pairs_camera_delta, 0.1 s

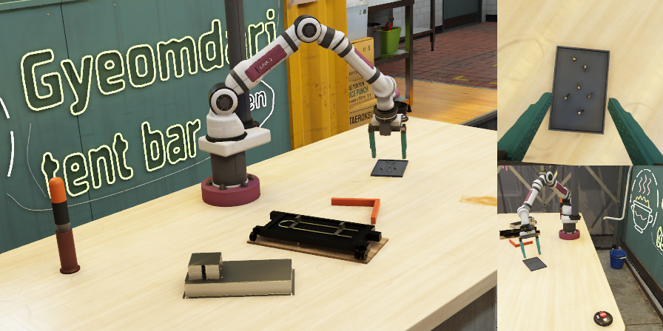R 428 -35 2231, 17 78 60, 95 4 -32, 79. Camera 748, -7 -95 -31

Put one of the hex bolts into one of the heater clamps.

position x=+1 y=+3 z=+1 rotation rx=+0.2 ry=+0.1 rz=-0.2
